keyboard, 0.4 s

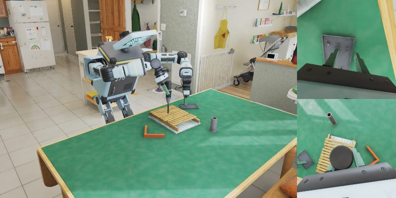R 135 538 1460, 46 86 -23, -45 0 -89, 36. L 314 775 1838, 0 100 0, 6 0 100, 50. Base. Camera 804, 0 37 93, 100 0 0

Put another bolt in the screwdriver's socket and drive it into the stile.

R> x10 L> f1 x40
